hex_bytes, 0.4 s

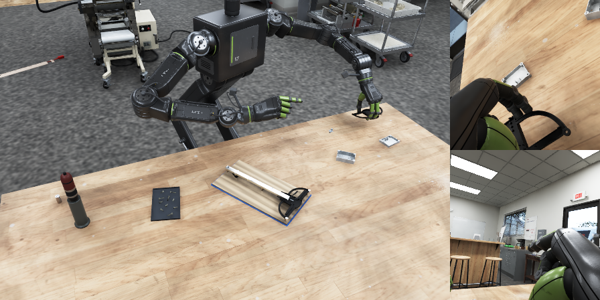R 232 673 1092, 82 43 37, 55 -77 -32, 72, tips 15 -12 123, 15 106 124, 6 44 75, -10 40 66, -21 39 59. L 626 848 1341, 0 100 0, -44 0 90, 48, tips 16 -15 124, 24 -77 125, 6 -78 125, -10 -42 57, -22 -41 52. Base. Camera 907, 0 62 79, 100 -1 0

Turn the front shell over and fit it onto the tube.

80D80C81A7E98097F84118008008008008008008008008008008008008008008008277FC7E97FE8417E3A82800800800800800800800800800800800800800800800800800800
